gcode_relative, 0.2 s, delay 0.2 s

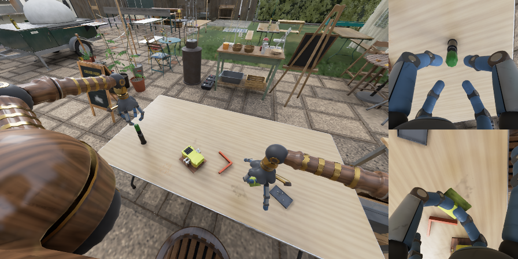R 522 -163 899, 0 0 -100, -47 88 0, 4, tips 0 -12 163, 133 0 167, 0 12 163, -134 0 166. L 594 702 1020, 0 0 -100, -46 89 0, 65, tips 0 42 179, 43 0 179, 0 -42 179, -43 0 179. Base. Head 23 46. Camera 111 33 1640, 64 27 -72, 38 -92 0

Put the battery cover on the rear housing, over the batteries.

T1 G91 G1 X8.6 Y44.5 Z0.1 A0.0 B0.0 C3.9 S0.0
